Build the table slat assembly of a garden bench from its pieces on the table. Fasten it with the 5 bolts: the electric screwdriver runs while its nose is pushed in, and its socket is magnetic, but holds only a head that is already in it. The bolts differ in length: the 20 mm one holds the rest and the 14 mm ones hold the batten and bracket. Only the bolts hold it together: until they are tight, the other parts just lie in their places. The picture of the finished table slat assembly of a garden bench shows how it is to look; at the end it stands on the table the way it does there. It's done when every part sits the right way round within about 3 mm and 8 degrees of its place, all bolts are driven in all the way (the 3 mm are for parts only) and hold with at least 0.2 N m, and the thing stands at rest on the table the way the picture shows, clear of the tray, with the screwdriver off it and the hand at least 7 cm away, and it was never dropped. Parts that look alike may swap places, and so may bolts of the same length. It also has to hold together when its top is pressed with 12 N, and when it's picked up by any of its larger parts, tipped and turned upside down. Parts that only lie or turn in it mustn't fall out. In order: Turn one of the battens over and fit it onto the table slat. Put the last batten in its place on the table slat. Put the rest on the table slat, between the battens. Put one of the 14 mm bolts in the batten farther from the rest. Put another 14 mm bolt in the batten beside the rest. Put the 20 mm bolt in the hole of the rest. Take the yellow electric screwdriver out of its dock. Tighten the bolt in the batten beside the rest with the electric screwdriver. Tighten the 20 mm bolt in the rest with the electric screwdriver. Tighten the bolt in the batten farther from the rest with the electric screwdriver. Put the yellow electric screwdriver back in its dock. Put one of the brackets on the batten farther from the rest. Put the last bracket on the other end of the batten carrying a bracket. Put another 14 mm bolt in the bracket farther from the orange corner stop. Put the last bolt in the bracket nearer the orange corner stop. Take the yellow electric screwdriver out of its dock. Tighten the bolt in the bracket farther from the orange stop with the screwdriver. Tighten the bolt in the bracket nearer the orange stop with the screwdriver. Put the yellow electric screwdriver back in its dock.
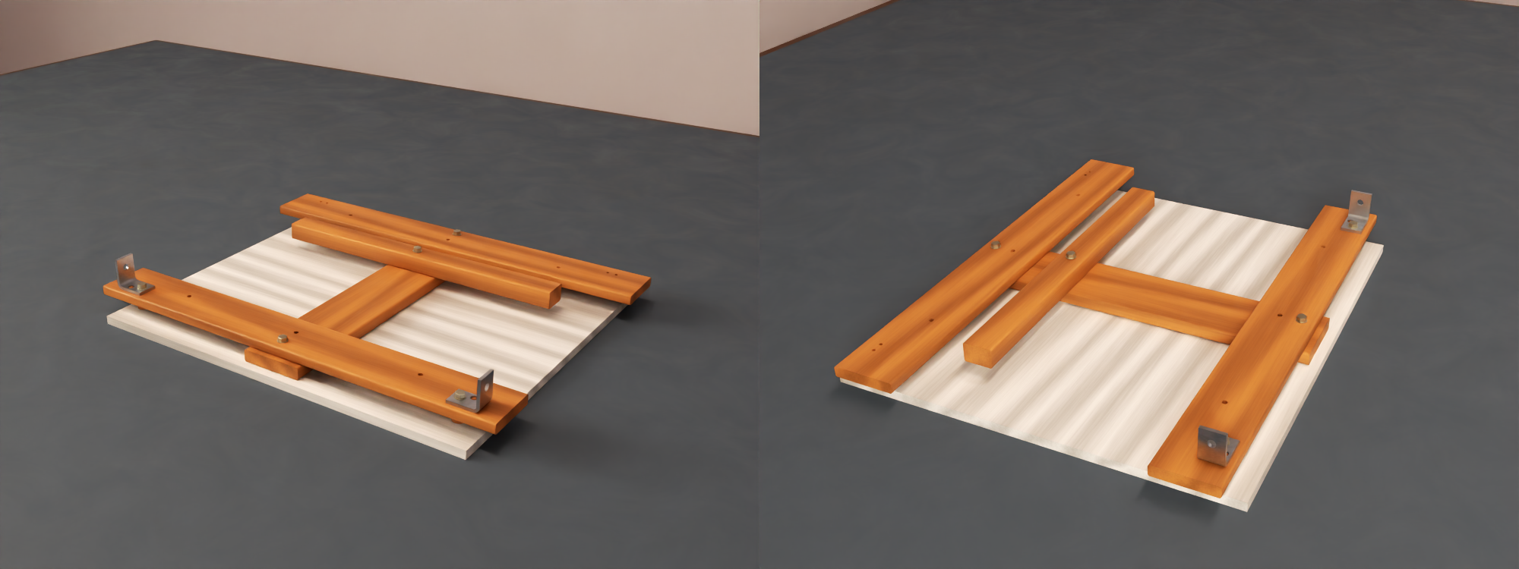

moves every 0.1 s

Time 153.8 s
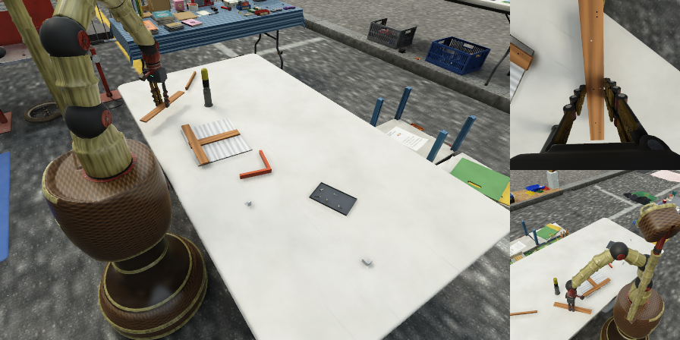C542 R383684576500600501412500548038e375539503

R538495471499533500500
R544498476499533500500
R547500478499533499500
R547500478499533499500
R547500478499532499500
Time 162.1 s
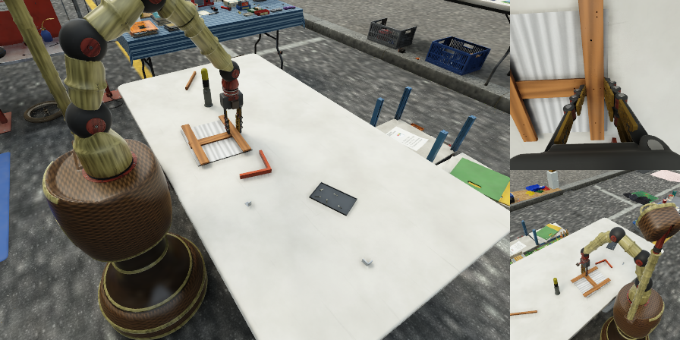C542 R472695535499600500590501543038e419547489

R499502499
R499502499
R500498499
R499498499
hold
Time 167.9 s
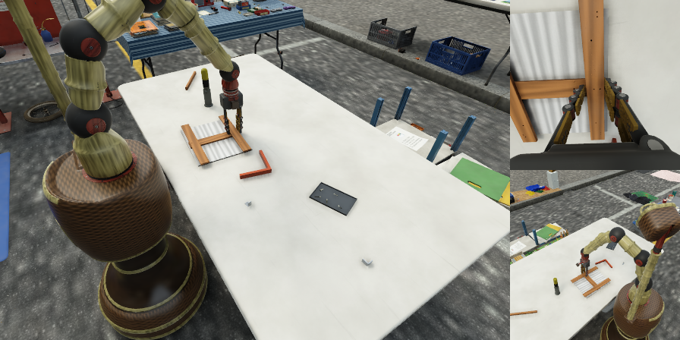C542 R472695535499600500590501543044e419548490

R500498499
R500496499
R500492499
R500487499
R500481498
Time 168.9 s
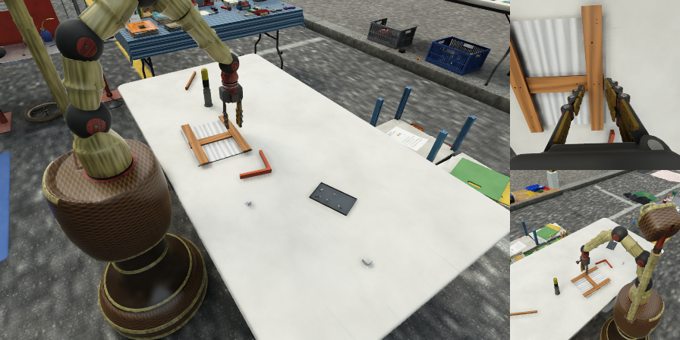C542 R472687535499600500590501543044e416543487

hold
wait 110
R500498498
R500498497 B500502500
R501498496 B500503500
R501498496 B500504500
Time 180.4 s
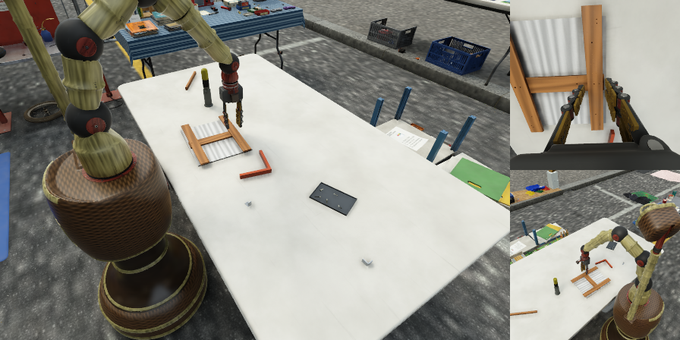C542 R472687535499600500590501543044e416543487

R503498494 B500505500
R503499493 B500506500
R503499493 B500507500
R504498492 B500509500
R505498491 B500510500
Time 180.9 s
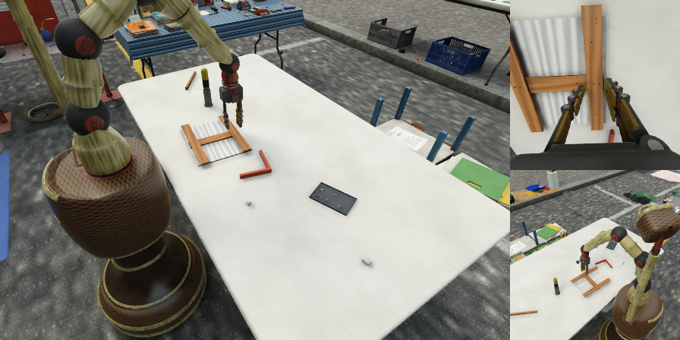C542 R472687535499600500590501543044e415543489

R505498490 B500510500
R505498489 B500511500
R506498489 B499512500
R506499489 B499513500
R507499487 B500514500
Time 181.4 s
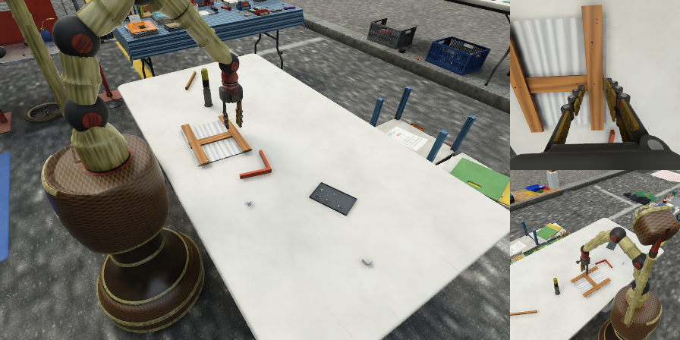C542 R472687535499600500590501543044e413543491

R508498486 B500515500
R508498486 B500515500
R507498486 B500515500
R508498485 B500516500
R509499485 B499517500
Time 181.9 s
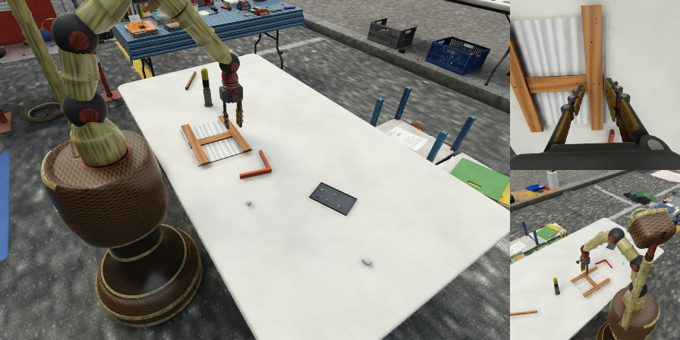C542 R472687535499600500590501543044e411543495

R509499485 B499517500
R508498485 B500517500
R509498484 B500518500
R509499484 B500518500
R508499484 B500518500
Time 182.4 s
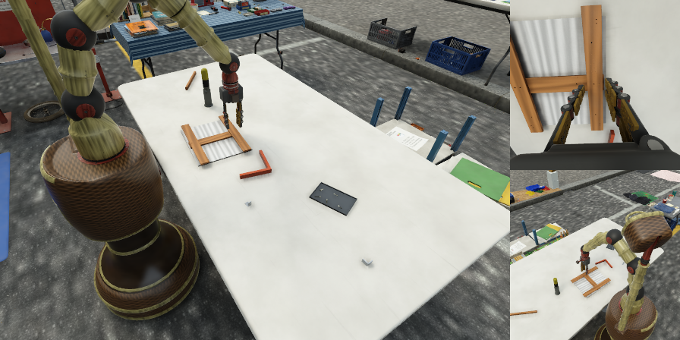C542 R472687535499600500590501543044e409543499

R508498484 B500518500
R509498484 B500518500
R509498484 B499518500
R509498484 B499517500
R508498484 B500517500
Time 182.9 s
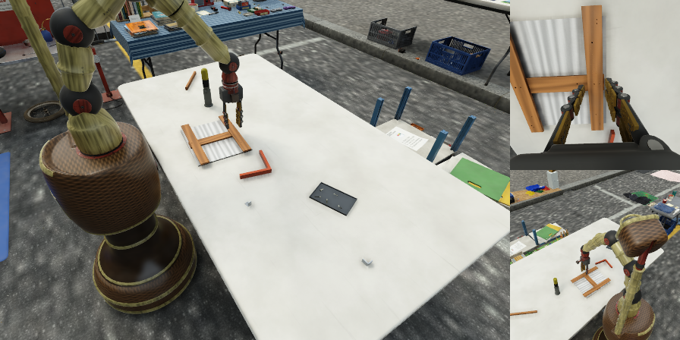C542 R472687535499600500590501543044e406543503

R508499485 B500517500
R508499486 B500516499
R507499486 B500516500
R507498486 B500515500
R507499487 B500515500
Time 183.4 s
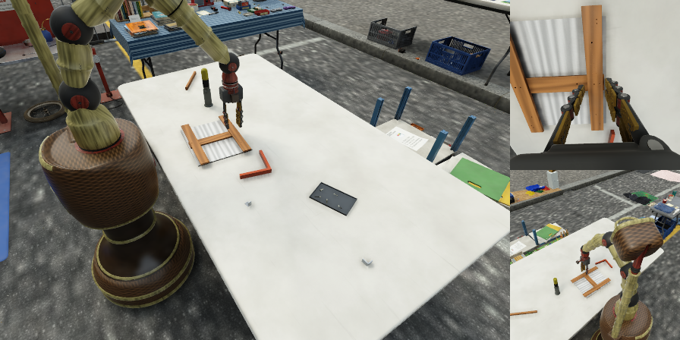C542 R472687535499600500590501543044e404544507

R507498488 B500514500
R506499489 B499513500
R506498489 B499512500
R505498489 B500512500
R505498491 B500511500
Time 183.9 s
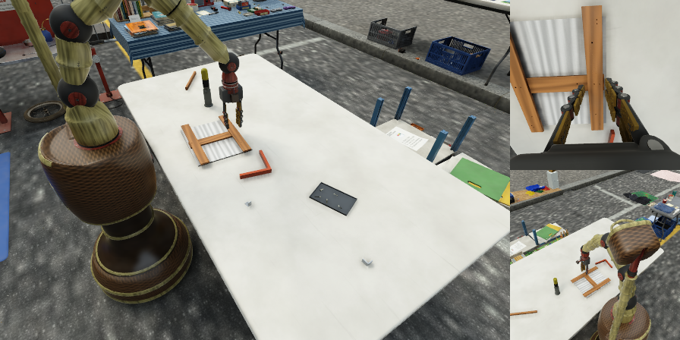C542 R472687535499600500590501543044e402544510

R504499492 B500510500
R504499492 B500509500
R503498493 B500507500
R503498494 B500506500
R502498494 B500505500
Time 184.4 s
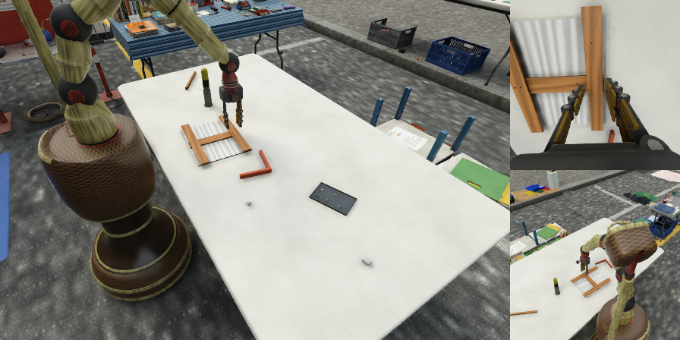C542 R472687535499600500590501543044e401544512

R501499496 B500505500
R501499497
R500498498 B500502500
R500498498
hold
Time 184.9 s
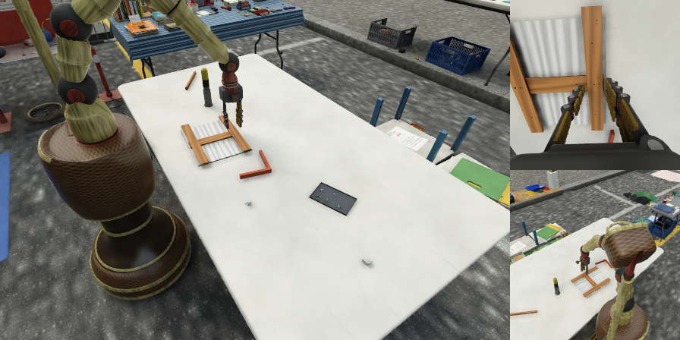C542 R472687535499600500590501543044e400545513

hold
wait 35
R496498502
R491498506500498500500
R482497513499496499500
R471495522498494499500
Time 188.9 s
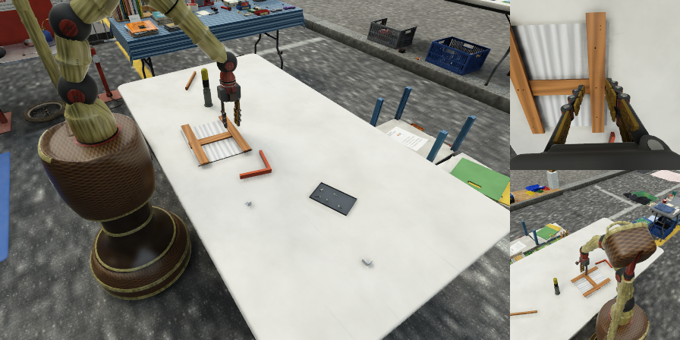C542 R469687538500600499589501545044e398543514

R462495529498492499500
R458495533498491499500
R458495534498490499500
R459495534499490499500
R458495533499490500500
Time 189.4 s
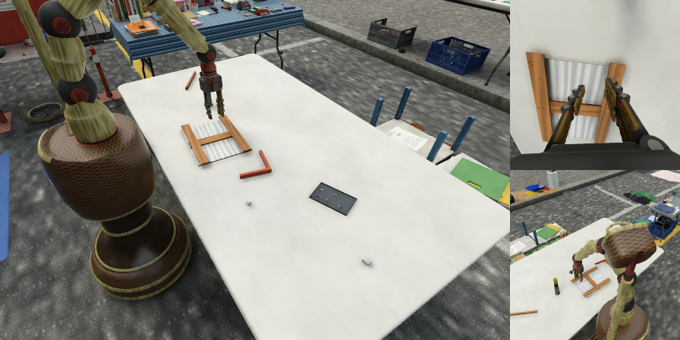C542 R448685555503600495581500559044e385538522

R457495533499491500500
R457495534499491499500
R457495533499491499500
R458495533499490499500
R457496533499490499500
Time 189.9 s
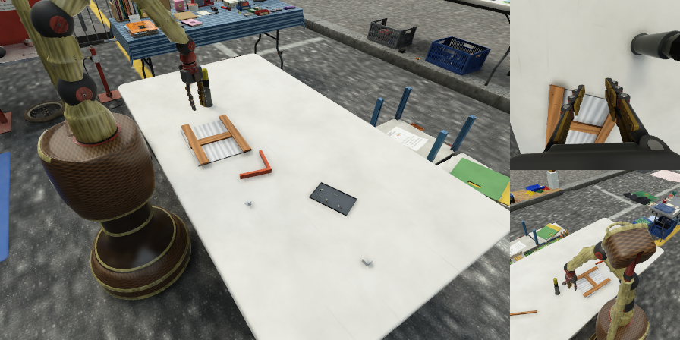C542 R425683572507599493569500572044e372535529

R459495535499491499500
R461495535499491500500
R467496537500490500500
R476497541500490499500
R486498546500491499500
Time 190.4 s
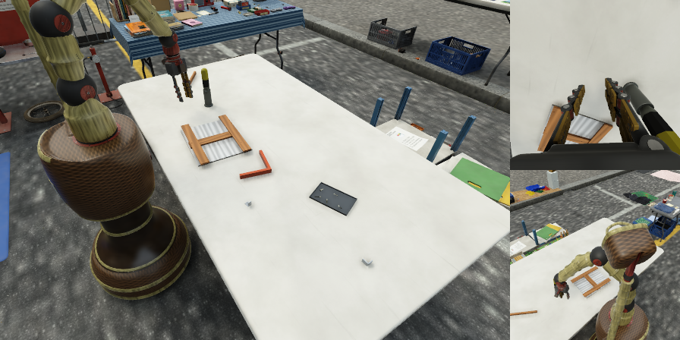C542 R407682592512599492556500583044e363536537

R494499550499491499500
R497500552499491499500
R498500553500490499500
R497499553501490498500
R497498553501490498500
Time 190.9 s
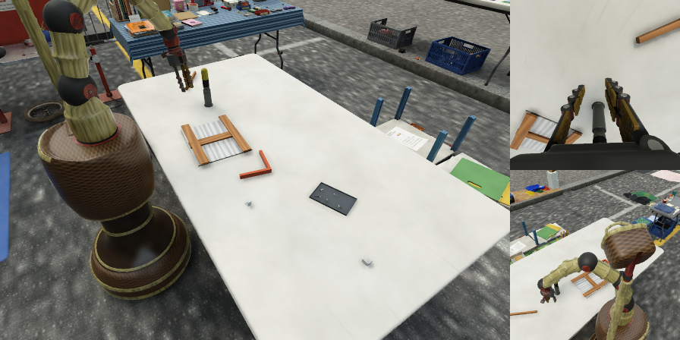C542 R404682620516598492541501591044e363544553

R498499553500491498500
R499500553500491498500
R498501553500490497500
R497501553501490497500
R497500552501491498500
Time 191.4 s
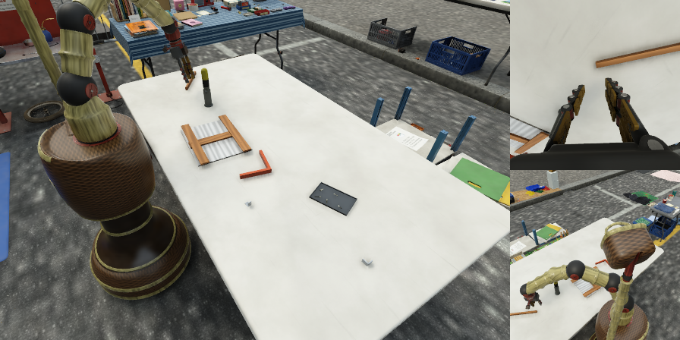C542 R403683648521598493525501597044e362556570

R498500552501491498500
R498501550501490498500
R498503547501491497500
R498506537501493498500
R499512524501495499500
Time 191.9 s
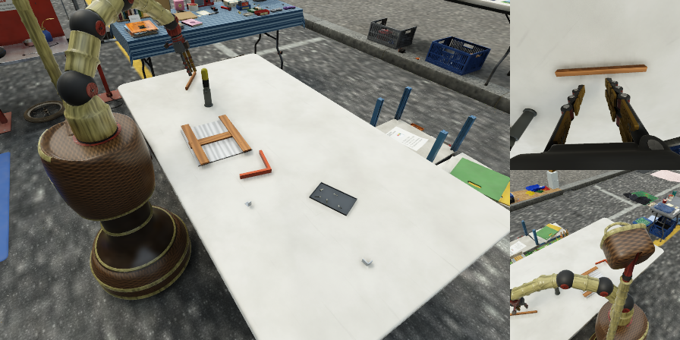C542 R401685674525597496509502600044e360571584

R500513511
R500509502
R500503499
R500500498501500499500
hold
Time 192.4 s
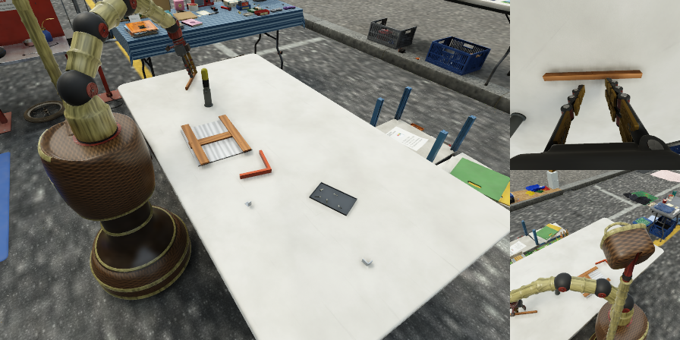C542 R401690677526597498507501600044e361575587

hold
hold
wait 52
R500498498
R501499498
R502501497
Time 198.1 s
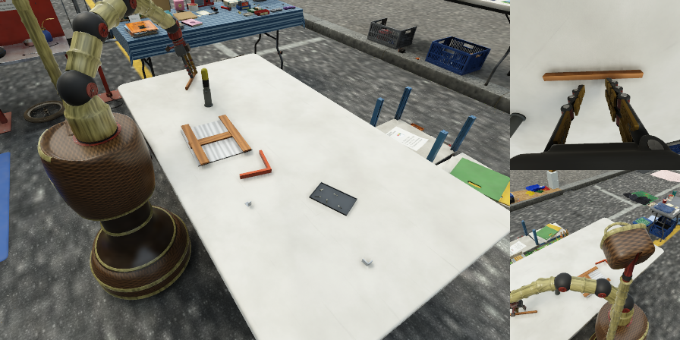C542 R402691677526597498507500600044e361575587

R502502496
R502502496500501500500
R503501496
R502502497
R501502498
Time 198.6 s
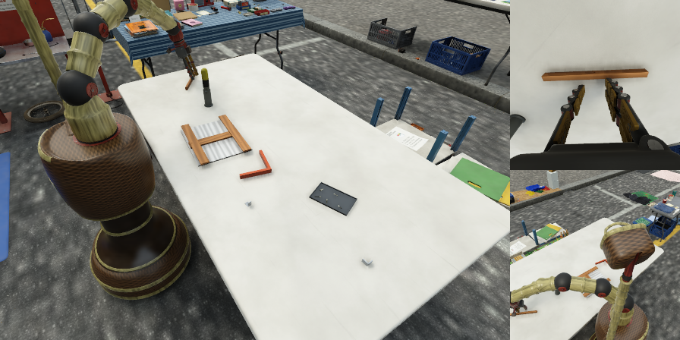C542 R403693676526597497508501600044e361576587

R500502499
R500501498
R500498498
hold
hold
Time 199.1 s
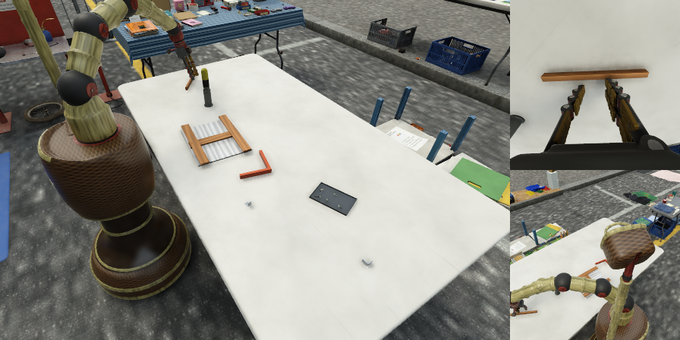C542 R403693676526597497508500600044e362576587

hold
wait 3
R500499498
R502499498
R504499498
R504500498
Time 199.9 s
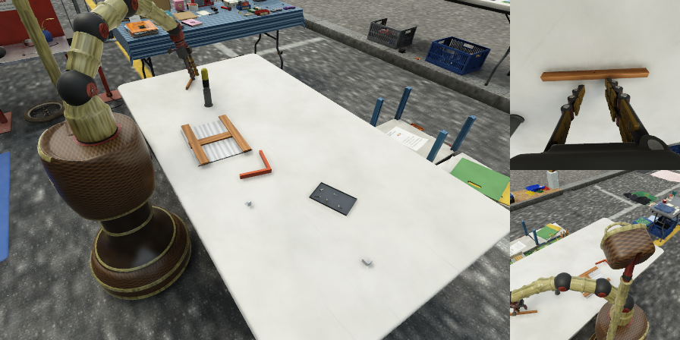C542 R404693676526597498508500600044e362576587

R504500498
R504500498
R504501498500500500500
R504501498
R504501498
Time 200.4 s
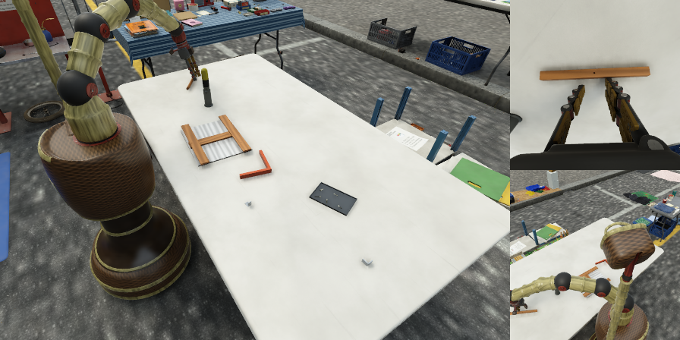C542 R407694675526597498508500600044e363577587

R503500498
R503501498
R503499498
R504496498
R503488498
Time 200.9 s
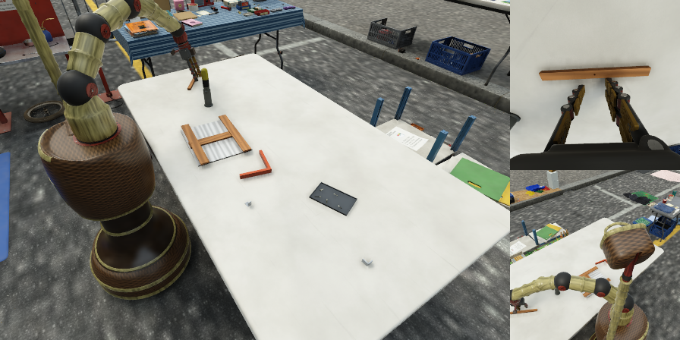C542 R409694675526597497508500600044e364578587

R502480498
R501479498
R500487498
hold
hold
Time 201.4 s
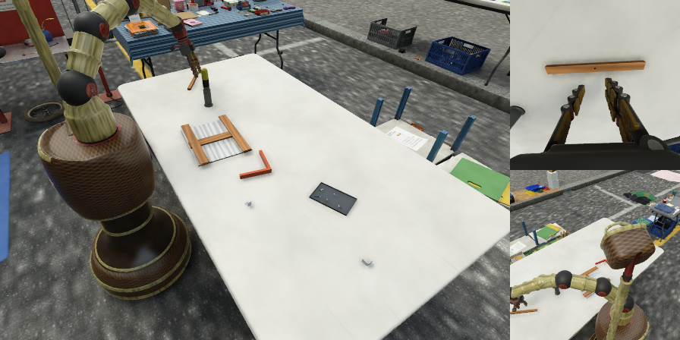C542 R409689675526597498508500600044e364574585

hold
hold
hold
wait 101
R499498499500500500490
R499498499500497501500
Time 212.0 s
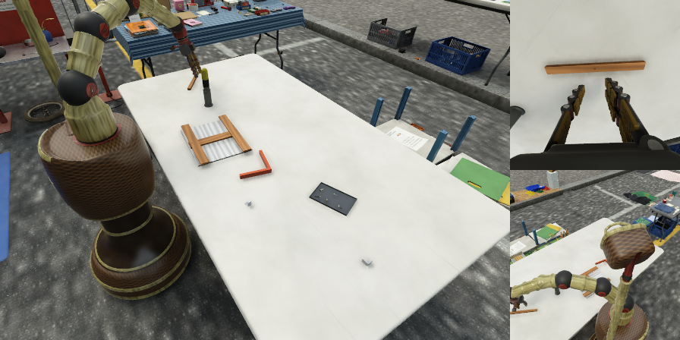C542 R409689675525597497508501600044e364574585

R498498499500492501500
R498499498500485502500
R497500498500478504500
R496500499500473505500
R495500499500471505500
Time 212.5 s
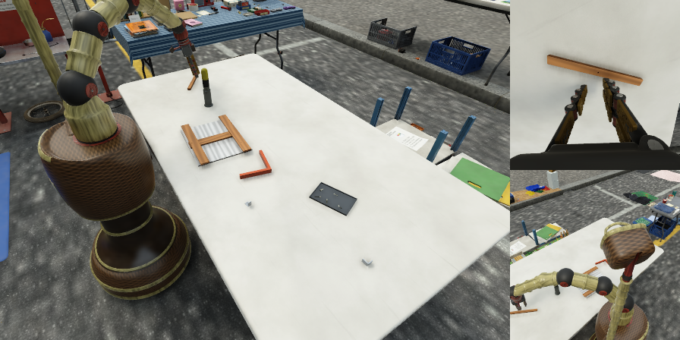C542 R407690675519598505472501596034e366571583

R495501499499470505500
R496500499498470505500
R496501499497470504500
R495501500497470504500
R495501500497469504500
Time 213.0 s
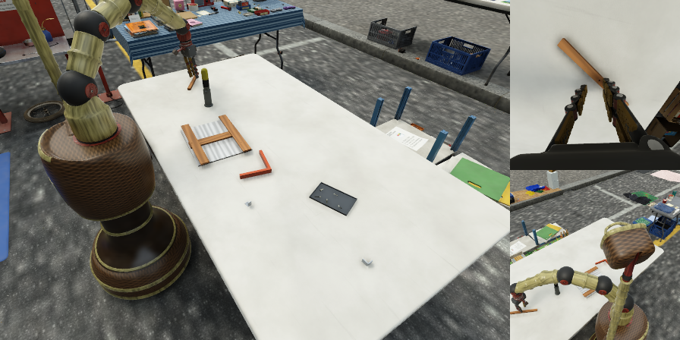C542 R405691675508599508426501568034e369571582

R495501500496469503500
R495502499496470503500
R495501500496471502500
R496500499496472502500
R496501499496475501500
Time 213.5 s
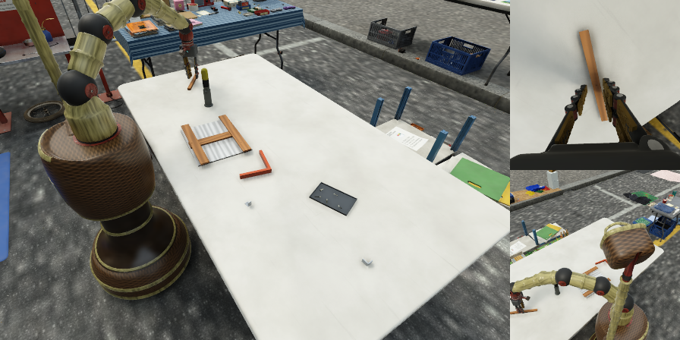C542 R403693676501600502402500521034e370576585

R497501499497483501500
R498499499499491500500
R499497499500496500500
hold
hold
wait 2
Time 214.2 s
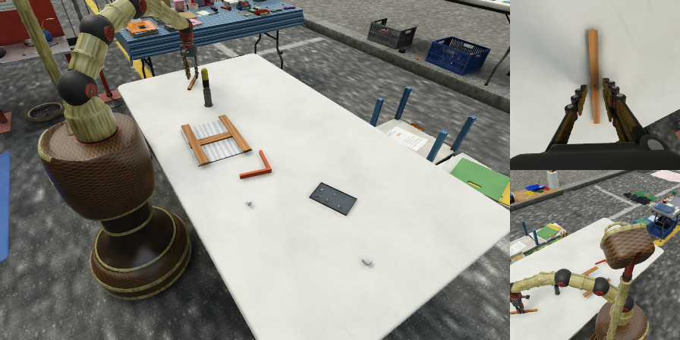C542 R402693676500600500400500508034e370578586

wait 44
R500499499500500500494
R500500499
R499502498
R499502498500500500505
R499503498
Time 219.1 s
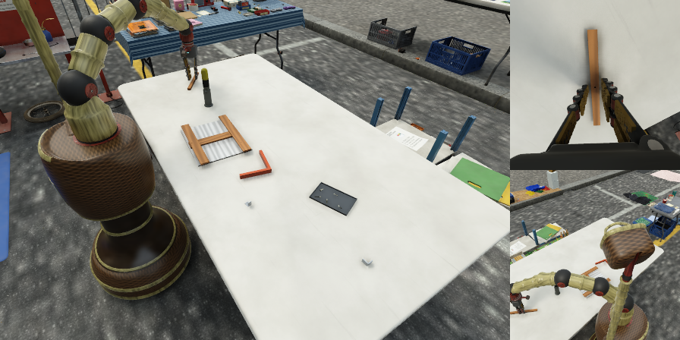C542 R402695676500600499400500508028e371578586

R499503499
R499503499
R500503499
R500503498
R499503498
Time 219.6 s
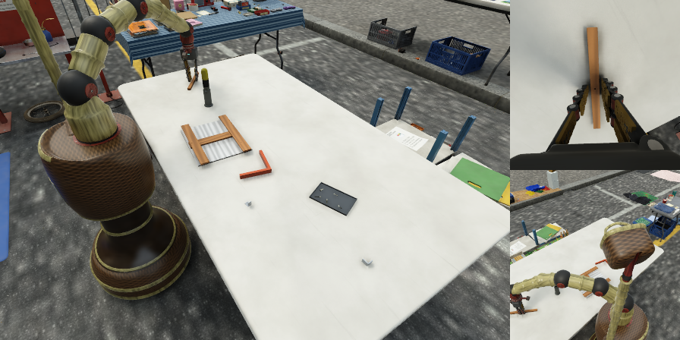C542 R402698676500600499400500508028e371580587

R499502499
R499502499
R500502499
R500502498
R500498498
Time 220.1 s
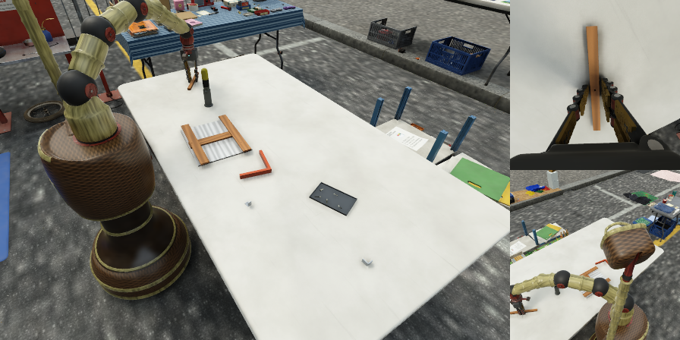C542 R402699676500600500400500508028e371581588

hold
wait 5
R499497499
R499496499500500499484
hold
hold
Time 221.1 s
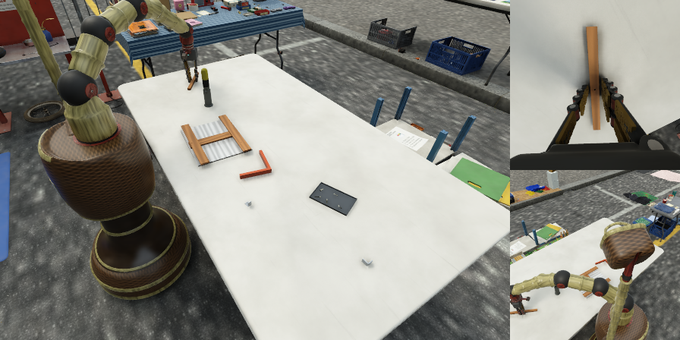C542 R402699676501600499400501508028e370581587

hold
hold
hold
hold
hold
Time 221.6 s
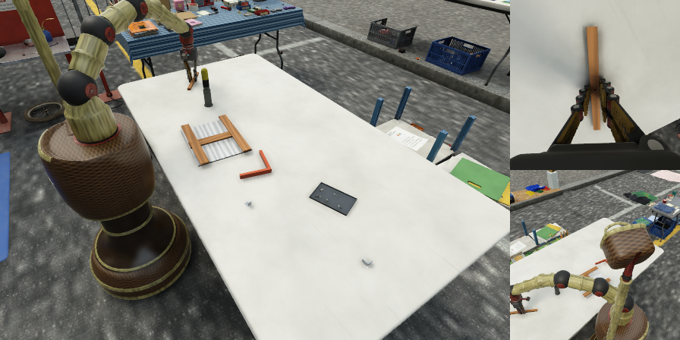C542 R402699676501600499400501508018e370581587

R500498498500500500493
R500498498500500500504
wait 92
R500496499
R500492498
R500488493
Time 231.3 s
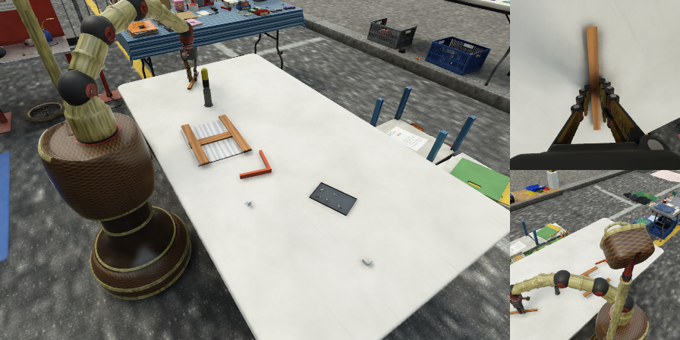C542 R402697676501600499400501508018e370580587

R499484484501499500500
R500482471501497500500
R501485458500496501500
R502489449499496501500
R502491446499495500500
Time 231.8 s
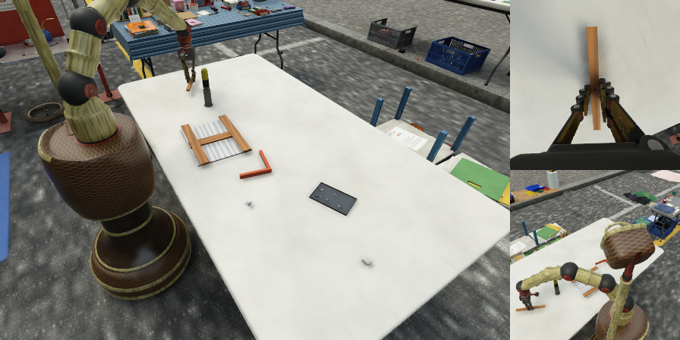C542 R403691657500600501400500502018e370565576

R501491446499495500500
R501492446499495500500
R501492446499495500500
R502491447499495500500
R501491447499496500500
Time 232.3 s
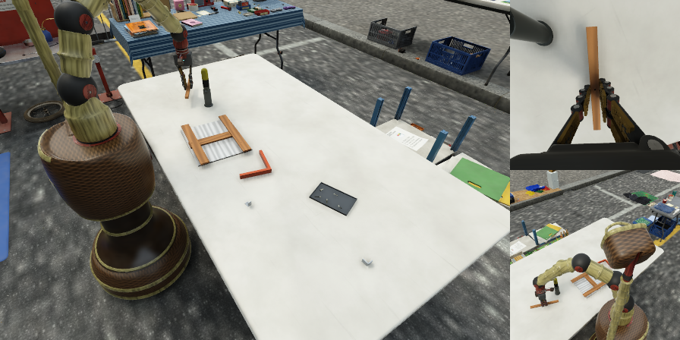C542 R404688629501600501400501493018e369549560

R501492447498496500500
R501492446499495500500
R502491446499495500500
R502491446499495500500
R503491447499495500500
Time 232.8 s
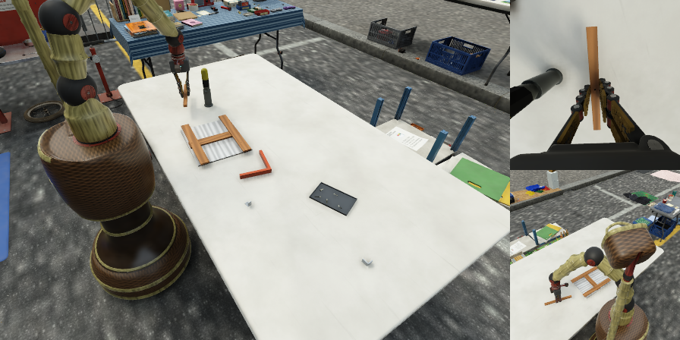C542 R405684601501600501401501484018e367539543

R506492448499496500500
R513494451499496500500
R522496455499495500500
R530499458498495500500
R535501460499495500500
